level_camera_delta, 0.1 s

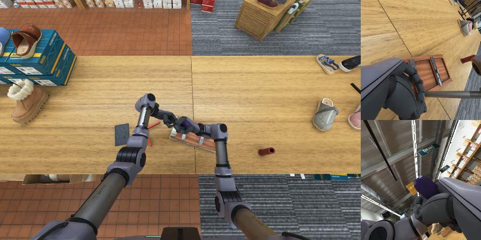R -34 569 166, -82 -20 -53, -39 -49 78, 0, tips 35 64 103, 21 39 66, 5 38 66, -11 33 63, -26 31 60. L -37 757 250, 51 32 -80, -57 -57 -59, 0, tips 15 -41 108, 21 -50 109, 5 -43 67, -12 -41 60, -27 -39 55. Base. Head 0 69. Camera 1645, 0 93 36, 100 0 0

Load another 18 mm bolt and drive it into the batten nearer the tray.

R500500500501500500500t500502499i501506492m500509491r499508491l498509488 L500502500500500500500t501498500i500504497m500500500r500501501l500500500
